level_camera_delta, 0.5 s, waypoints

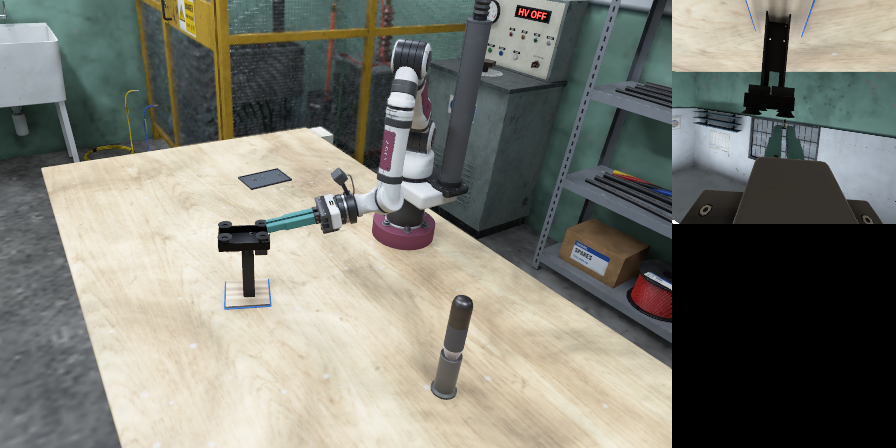R -100 536 902, -96 21 -19, 20 1 -98, 6. Camera 728, 3 50 86, 100 -6 0

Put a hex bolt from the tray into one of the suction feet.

R488506497500500500498
